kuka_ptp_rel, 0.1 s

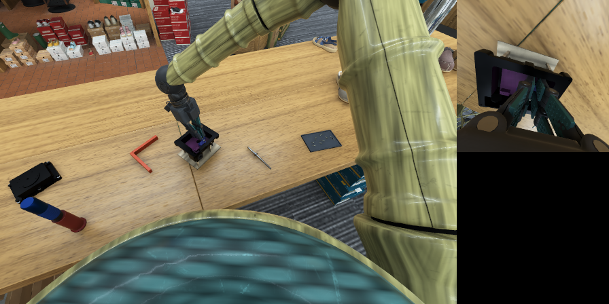R joints 119 -3 52 98 -58 -67 24, 620 155 90, -7 -25 -97, 82 -56 9, 6. Torso joints 574. Base. Camera 123 4 653, 59 3 -81, 6 -100 0

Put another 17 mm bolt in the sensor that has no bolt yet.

GRIP(10.4)
